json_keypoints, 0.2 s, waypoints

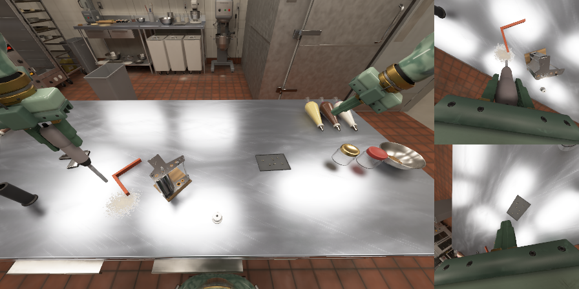R 566 -391 310, 34 33 -88, -60 -65 -47, 0. L 404 361 328, 0 0 -100, 33 -94 0, 34. Base. Head 0 46. Camera 162 -2 575, 69 0 -72, 0 -100 0
{"right": {"points": [525.1, -430.1, 416.3, 571.8, -384.4, 315.2, 559.9, -397.4, 305.8]}, "left": {"points": [404.7, 361.2, 447.9, 413.2, 335.5, 327.9, 395.3, 386.7, 327.9]}, "base": [0.0, 0.0, 0.000], "head": [-0.001, 0.807]}

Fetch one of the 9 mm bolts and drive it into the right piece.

{"right": {"points": [525.2, -428.6, 416.8, 571.9, -383.1, 315.6, 559.9, -396.1, 306.2]}, "left": {"points": [404.8, 362.7, 448.3, 411.7, 341.4, 328.4, 397.0, 383.3, 328.3]}, "base": [0.9, -12.5, 0.000], "head": [-0.002, 0.808]}
